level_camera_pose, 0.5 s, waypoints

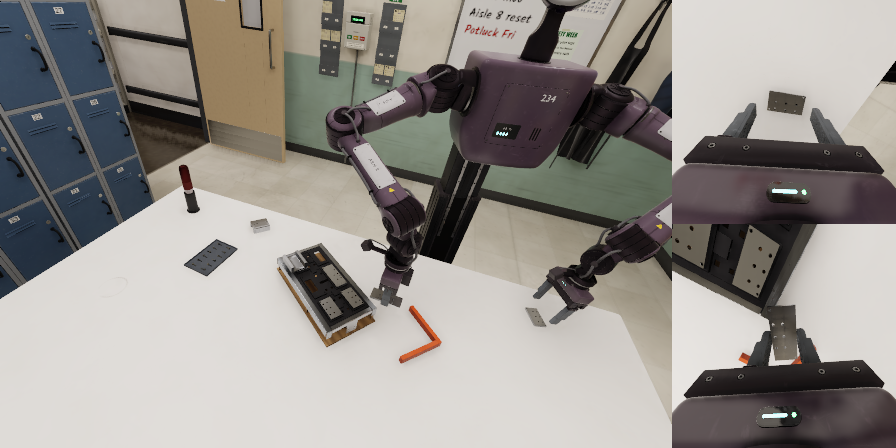R 200 659 546, 0 100 0, 40 0 92, 36. L 689 695 565, -15 99 2, -3 -2 100, 78. Base. Camera 753, 5 61 79, 100 -9 0
R550665387500600500540500592036 L672674391485599502497498600078 B500500500

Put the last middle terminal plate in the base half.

R508660397499600501578500563001 L671676393500600500507500600078
